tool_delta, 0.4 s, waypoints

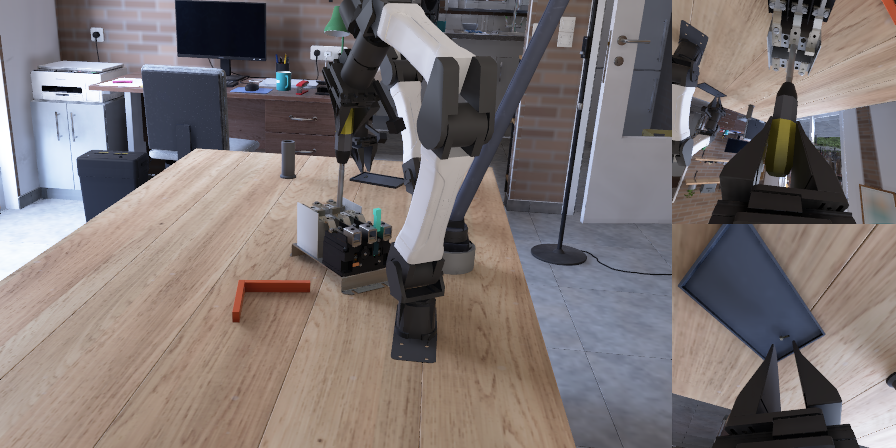R 102 511 1962, -1 100 4, -81 1 -58, 23. L 29 256 1267, -30 76 57, -89 0 -46, 30. Camera 1302, 1 33 94, 100 -3 0

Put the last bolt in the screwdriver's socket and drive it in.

R500497492500499491500 L500500500500500500490
